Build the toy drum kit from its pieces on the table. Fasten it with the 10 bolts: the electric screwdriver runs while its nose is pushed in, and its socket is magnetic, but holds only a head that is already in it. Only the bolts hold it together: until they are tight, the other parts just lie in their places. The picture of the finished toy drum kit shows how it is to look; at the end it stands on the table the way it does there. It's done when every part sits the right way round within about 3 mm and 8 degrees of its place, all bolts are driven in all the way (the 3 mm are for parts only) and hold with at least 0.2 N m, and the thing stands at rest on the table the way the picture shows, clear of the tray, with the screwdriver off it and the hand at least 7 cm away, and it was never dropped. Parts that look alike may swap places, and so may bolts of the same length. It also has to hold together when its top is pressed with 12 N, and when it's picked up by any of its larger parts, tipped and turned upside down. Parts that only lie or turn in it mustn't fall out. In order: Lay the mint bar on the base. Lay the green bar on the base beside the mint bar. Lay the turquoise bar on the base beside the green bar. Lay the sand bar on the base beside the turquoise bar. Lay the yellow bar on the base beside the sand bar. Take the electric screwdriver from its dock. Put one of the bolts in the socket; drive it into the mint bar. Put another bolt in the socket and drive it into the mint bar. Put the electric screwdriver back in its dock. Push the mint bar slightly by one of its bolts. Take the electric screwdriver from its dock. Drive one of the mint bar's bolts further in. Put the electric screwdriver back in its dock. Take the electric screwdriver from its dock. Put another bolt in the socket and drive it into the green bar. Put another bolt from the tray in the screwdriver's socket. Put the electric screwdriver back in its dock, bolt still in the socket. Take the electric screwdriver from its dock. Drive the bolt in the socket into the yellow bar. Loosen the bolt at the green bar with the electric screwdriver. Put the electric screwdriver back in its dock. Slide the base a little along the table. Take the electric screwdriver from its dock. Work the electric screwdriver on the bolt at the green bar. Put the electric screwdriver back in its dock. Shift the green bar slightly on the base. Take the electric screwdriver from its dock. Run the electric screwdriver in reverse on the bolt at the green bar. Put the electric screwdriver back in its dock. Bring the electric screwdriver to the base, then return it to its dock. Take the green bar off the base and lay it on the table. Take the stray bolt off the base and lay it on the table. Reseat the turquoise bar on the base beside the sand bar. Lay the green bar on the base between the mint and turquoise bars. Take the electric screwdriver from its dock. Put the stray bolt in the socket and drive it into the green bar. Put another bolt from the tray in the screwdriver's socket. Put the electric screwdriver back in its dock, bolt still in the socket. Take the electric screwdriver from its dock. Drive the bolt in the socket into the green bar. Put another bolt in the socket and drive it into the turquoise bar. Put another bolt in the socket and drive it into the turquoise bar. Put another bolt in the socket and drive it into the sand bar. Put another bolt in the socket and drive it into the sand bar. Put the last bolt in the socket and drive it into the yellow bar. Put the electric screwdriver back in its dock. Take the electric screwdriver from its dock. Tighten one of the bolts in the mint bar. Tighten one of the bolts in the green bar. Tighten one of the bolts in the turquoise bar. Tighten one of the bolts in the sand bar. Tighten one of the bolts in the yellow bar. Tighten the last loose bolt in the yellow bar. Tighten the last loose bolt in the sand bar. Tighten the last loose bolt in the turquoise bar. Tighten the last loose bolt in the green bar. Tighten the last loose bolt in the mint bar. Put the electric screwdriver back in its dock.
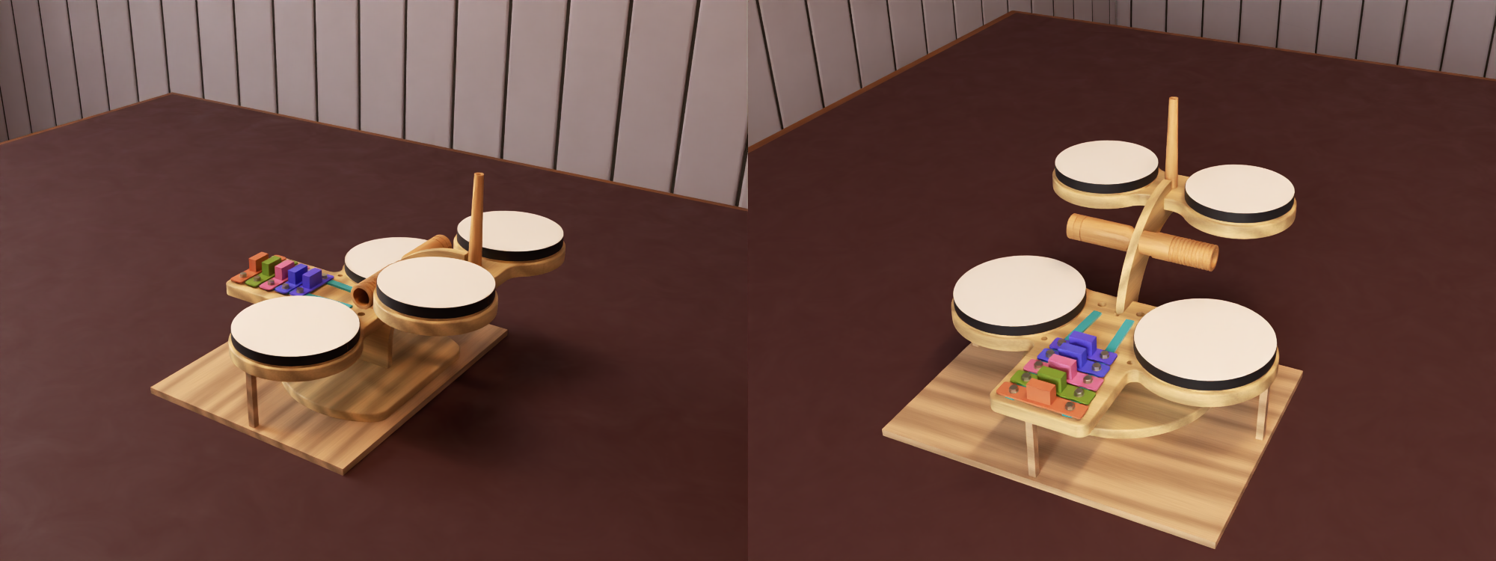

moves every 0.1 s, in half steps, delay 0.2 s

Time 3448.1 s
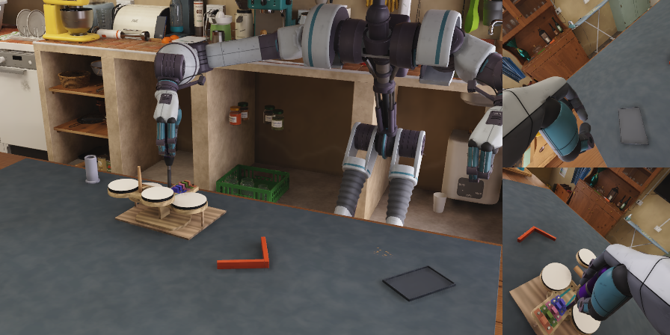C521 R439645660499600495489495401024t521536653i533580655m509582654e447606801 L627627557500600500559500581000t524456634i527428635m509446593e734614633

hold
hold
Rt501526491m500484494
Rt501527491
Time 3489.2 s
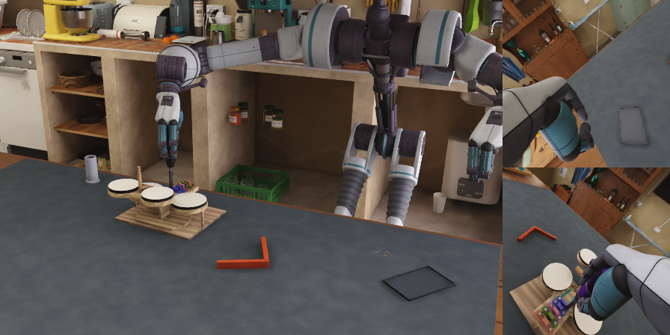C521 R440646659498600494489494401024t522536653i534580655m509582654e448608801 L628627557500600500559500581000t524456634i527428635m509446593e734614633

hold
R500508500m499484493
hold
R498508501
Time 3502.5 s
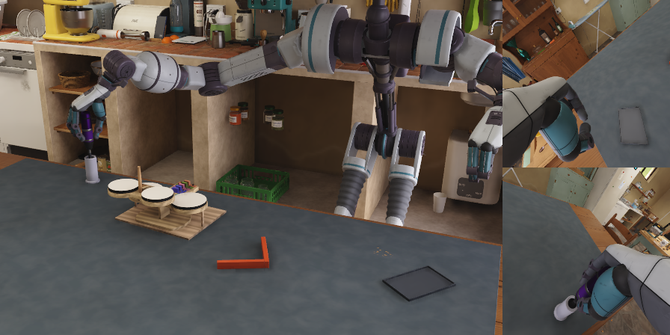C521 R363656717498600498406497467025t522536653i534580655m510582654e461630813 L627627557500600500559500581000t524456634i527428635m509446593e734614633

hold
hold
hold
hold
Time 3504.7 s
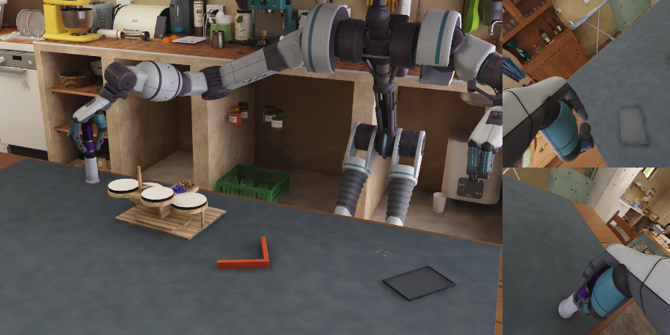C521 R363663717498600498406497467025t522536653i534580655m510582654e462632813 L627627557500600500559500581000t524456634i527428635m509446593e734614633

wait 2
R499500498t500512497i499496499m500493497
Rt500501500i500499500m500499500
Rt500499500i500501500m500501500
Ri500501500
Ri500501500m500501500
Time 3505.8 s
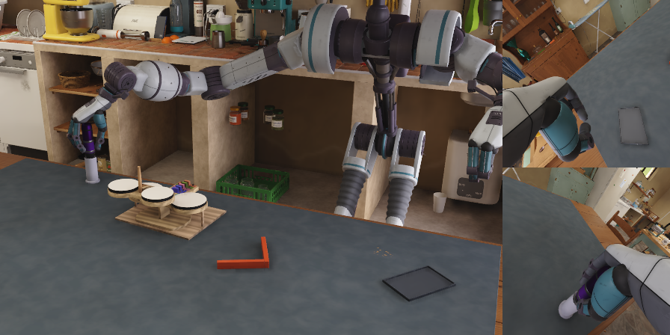C521 R363663716498600498406497467030t522533653i534583655m509585654e462632813 L628627557500600500559500581000t524456634i527428635m509446593e734614633

Rt500488500i500511500m500511500
Rt500490500i500509500m500509500
Rm500505500
Rm500501500
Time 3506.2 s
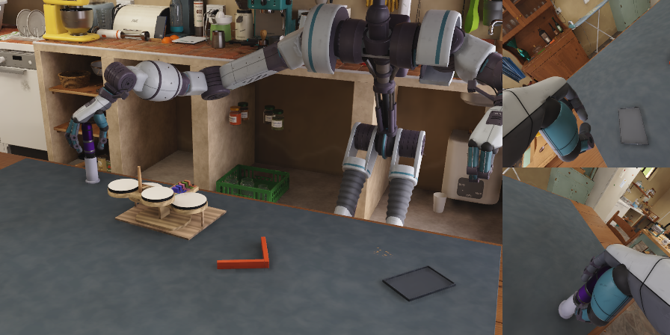C521 R363663716498600498406497467057t521520653i534596655m510598654e462632813 L628627557500600500559500581000t524456634i527428635m509446593e734614633

hold
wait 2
R501500502
hold
hold
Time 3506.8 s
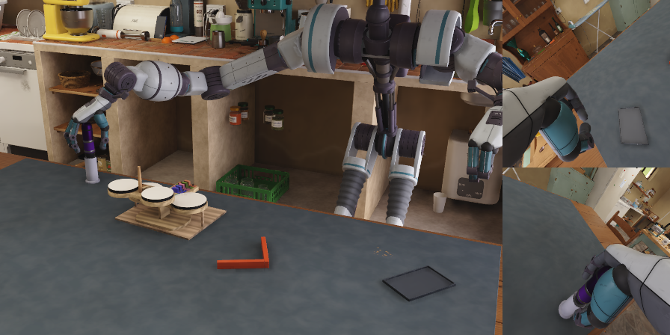C521 R363663716498600498406497467064t521516653i534599655m510601654e462632813 L627627557500600500559500581000t524456634i527428635m509446593e734614633

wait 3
R500492500
R500480500
R499462498e489478502
R501448497
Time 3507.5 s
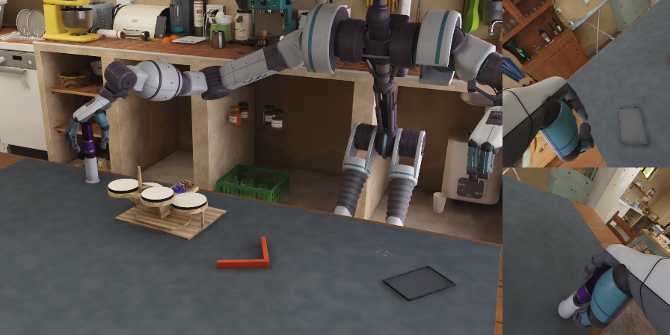C521 R363661717498600498406497467064t521516653i534599655m510601654e462632813 L627627557500600500559500581000t524456634i527428635m509446593e734614633

R501436497
R500430500
R500432500
R500436500
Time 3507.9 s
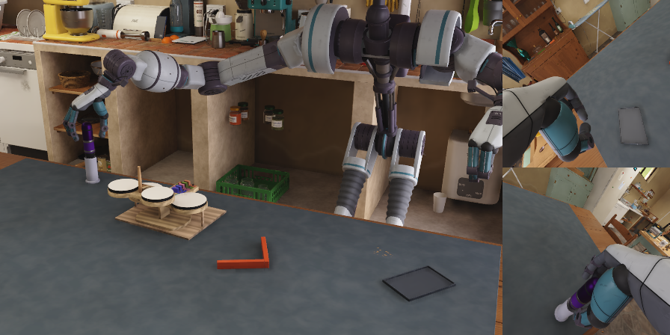C521 R363649716498600497406497467064t521516653i534600655m510601654e459626813 L628627557500600500559500581000t524456634i527428635m509446593e734614633

R500438500t500497500i500504500m500502500
R499434503t500494500i500507500m500505500
R499432503
R498432501
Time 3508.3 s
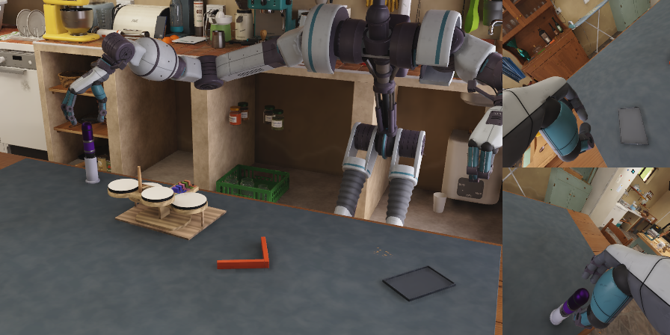C521 R363635716498600497406497467070t521513653i534603655m510603654e456621812 L627627557500600500559500581000t524456634i527428635m509446593e734614633

R500444500
R500458500
R500476500
hold
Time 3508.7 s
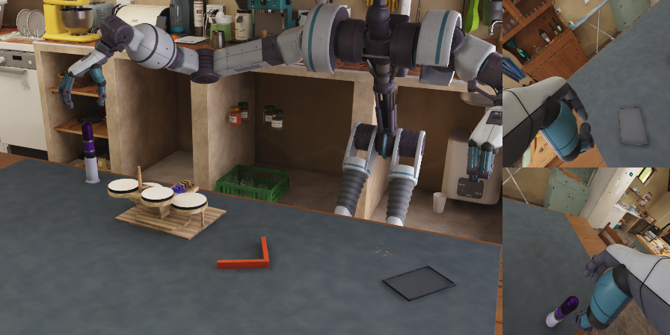C521 R363623717498600498406497467076t521510653i534606655m510606654e454615811 L628627557500600500559500581000t524456634i527428635m509446593e734614633

R500500500
hold
R500500500
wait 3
E496500
E476500
E445500
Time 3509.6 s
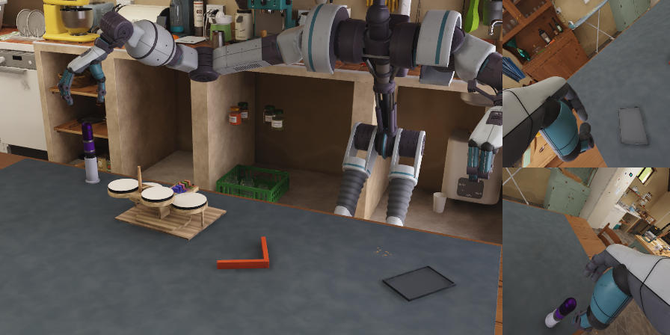C521 R363622717498600498406497467076t521510653i534606655m510606654e454614811 L628627557500600500559500581000t524456634i527428635m509446593e734614633

E414500
E398500
E402500
E428500
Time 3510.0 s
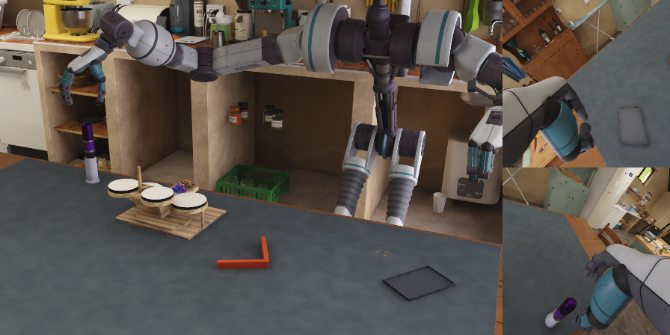C521 R363622717498600498406497467076t521510653i534606655m510606654e454614811 L627627557500600500559500581000t524456634i527428635m509446593e734614633

hold
hold
hold
hold
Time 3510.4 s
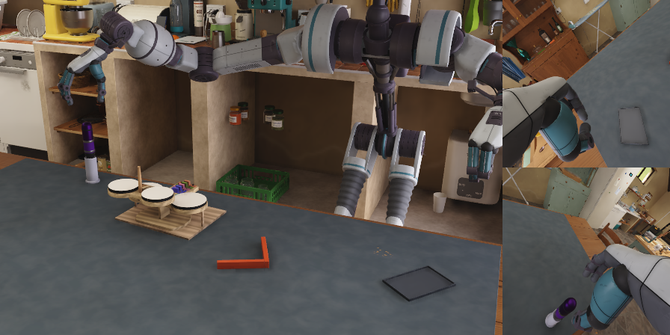C521 R363622717498600498406497467076t521510653i534606655m510606654e454614811 L627627557500600500559500581000t524456634i527428635m509446593e734614633

hold
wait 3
B498498500
B493493499
B487486498
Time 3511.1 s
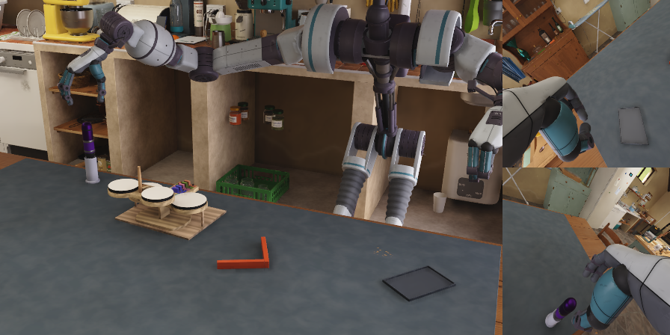C521 R363622717498600498406497467076t521510653i534606655m510606654e453614811 L627627557500600500559500581000t524456634i527428635m509446593e734614634

B481480497
B476474496
B472469496
B469466496
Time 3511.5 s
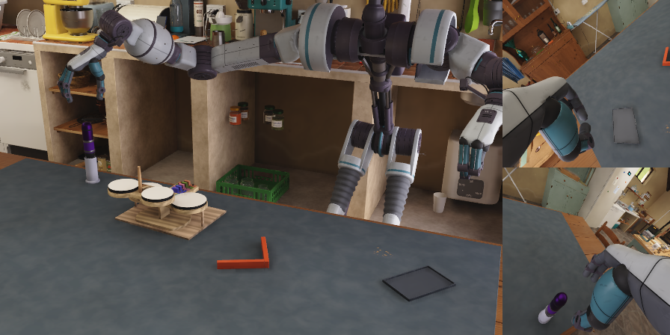C521 R359622728498600498405497468076t521510653i534606655m510606654e450614822 L622627566500600500560500580000t524456634i527428635m509446593e730614643

B467465496
B467465495
B467465495
B469466495
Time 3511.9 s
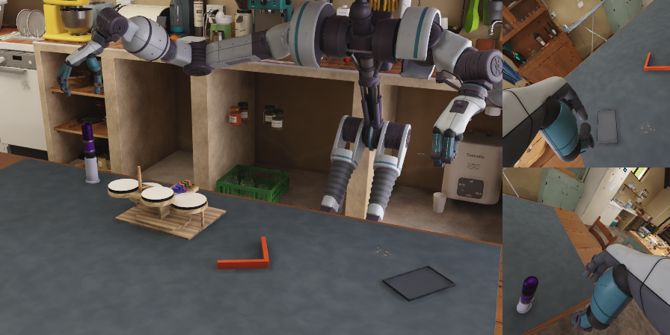C521 R351622753498600498405497469076t521510653i534606655m510606654e444614843 L611627588500600500561500579000t524456634i527428635m509446593e721614660

B472470496
B476474496
B481480497
B487486498
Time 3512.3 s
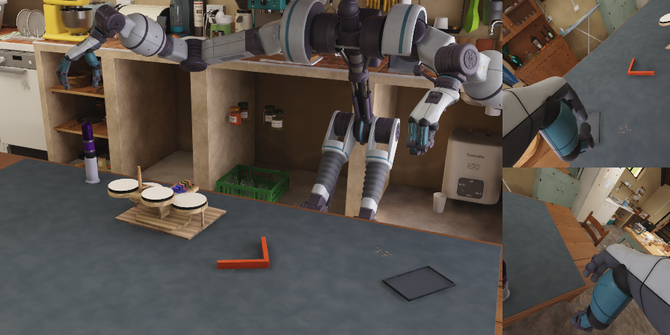C521 R345622773498600497405497470076t521510653i534606655m510606654e439614862 L603626604500600500562500579000t524456634i527428635m509446593e714614675

B493492499
hold
hold
hold
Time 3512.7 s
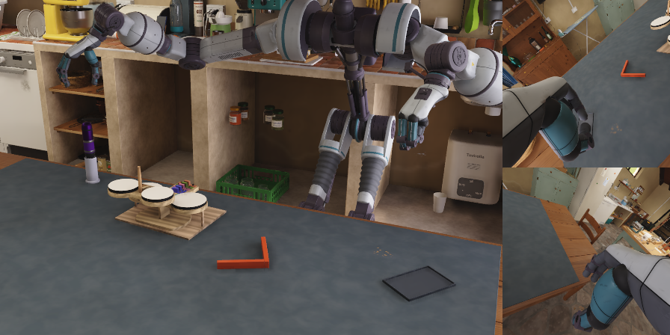C521 R344622777498600497405497470076t521510653i534606655m510606654e437614868 L601626607500600500562500579000t524456634i527428635m509446593e711614680

hold
hold
hold
hold
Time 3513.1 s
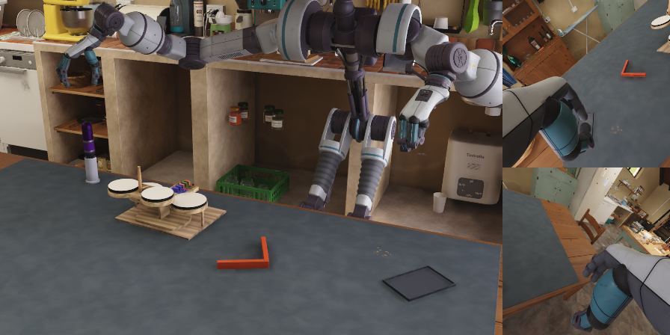C521 R344622776498600498405497470076t521510653i534606655m510606654e437614867 L602627607500600500562500579000t524456634i527428635m509446593e711614679

hold
hold
hold
hold
hold
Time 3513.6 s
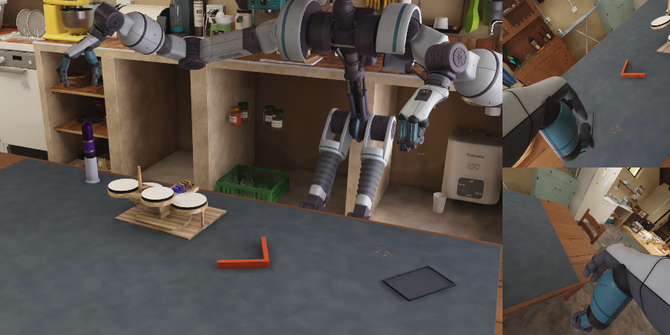C521 R344622777498600498405497470076t521510653i534606655m510606654e437614867 L602627607500600500562500579000t524456634i527428635m509446593e711614679

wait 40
Re500512491
Re500528482
Re501538474
Re501540470
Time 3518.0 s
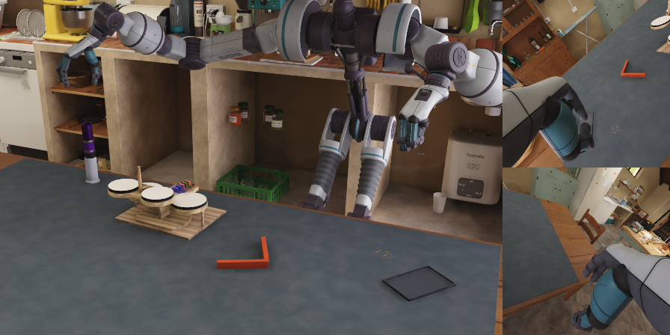C521 R344622777498600498405497470076t521510653i534606655m510606654e437616866 L602627607500600500562500579000t524456634i527428635m509446593e711614679

Re502540468
Re500540467
Re501538465
Re503538461
